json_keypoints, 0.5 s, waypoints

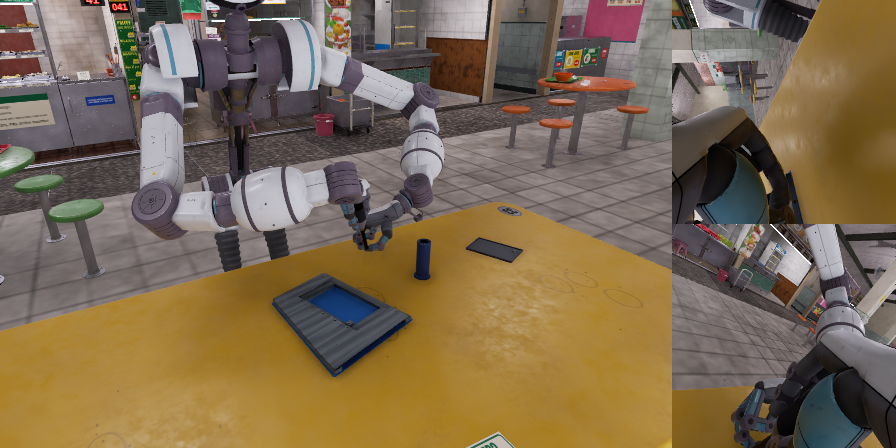R 480 185 934, -24 25 -94, -67 66 35, 22, tips 21 31 152, 33 69 154, 7 77 154. L 458 230 809, 59 -59 -55, 71 71 0, 0, tips 25 -50 133, 28 -67 135, 9 -55 81. Base. Camera 1529 -368 1458, -83 38 -42, 43 90 -3
{"right": {"points": [508.6, 154.3, 1046.9, 493.9, 171.0, 927.2, 466.1, 198.2, 941.6], "thumb": [21.0, 31.4, 152.3], "index": [33.5, 69.5, 153.5], "middle": [7.1, 77.1, 154.5]}, "left": {"points": [386.5, 300.6, 875.1, 464.6, 236.7, 809.4, 450.5, 222.6, 809.4], "thumb": [24.9, -50.3, 132.7], "index": [27.6, -66.6, 135.2], "middle": [9.1, -54.8, 81.2]}, "base": [0.0, 0.0, 0.000]}

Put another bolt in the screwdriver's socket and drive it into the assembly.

{"right": {"points": [508.3, 158.6, 1049.0, 488.9, 180.1, 931.8, 471.1, 197.4, 940.9], "thumb": [22.1, 61.0, 142.2], "index": [32.5, 62.4, 151.2], "middle": [7.4, 56.6, 144.5]}, "left": {"points": [386.4, 300.4, 875.6, 464.5, 236.5, 809.9, 450.4, 222.4, 809.9], "thumb": [25.3, -53.5, 130.7], "index": [27.7, -65.3, 134.8], "middle": [9.1, -54.8, 81.3]}, "base": [0.1, 0.1, 0.000]}
